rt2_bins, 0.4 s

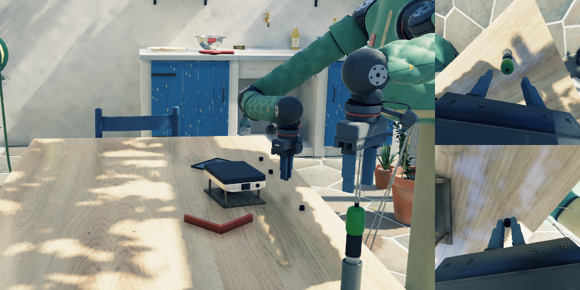R 479 139 42, 0 0 -100, -74 -68 0, 14. L 535 906 253, 0 0 -100, 77 63 0, 60. Camera 951 1983 593, -13 -96 -24, -99 13 2

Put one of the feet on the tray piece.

0 157 128 170 128 128 128 228 128 128 128 128 128 128 117
